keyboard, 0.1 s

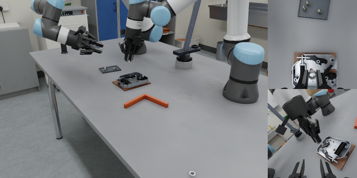R -179 315 1124, 91 38 16, -9 56 -83, 31. L -27 363 1125, -17 98 6, 83 11 54, 16. Camera 498, 0 44 90, 100 1 0

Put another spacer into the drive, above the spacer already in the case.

R> a2 f1 w4 k1 j4 L> d1 f12 w3 k1 l3 x9
